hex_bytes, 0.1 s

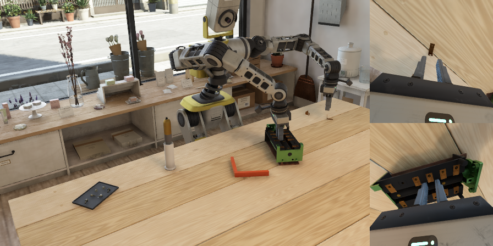R 371 682 1393, 9 99 12, -4 -12 99, 19. L 698 693 1726, 0 100 0, -48 0 -88, 26. Base. Camera 760, -2 40 92, 100 5 0

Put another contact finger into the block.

7FC8047DA800800800D36800800800800800800C2B800800800
